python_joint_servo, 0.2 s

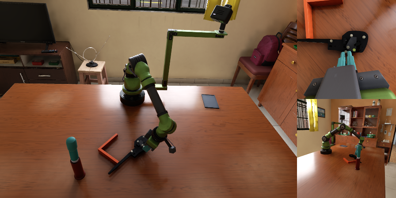R joints -5 50 20 78 -57 90 128, 447 80 40, -20 -35 -92, -87 50 0, 8. Camera 1037 26 797, -79 7 -61, 4 100 5
arm.servo_j([-0.091, 0.868, 0.347, 1.370, -1.002, 1.578, 2.226])
arm.gripper.move(0.008)

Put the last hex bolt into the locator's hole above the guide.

arm.servo_j([-0.092, 0.877, 0.345, 1.371, -1.001, 1.566, 2.235])
arm.gripper.move(0.000)
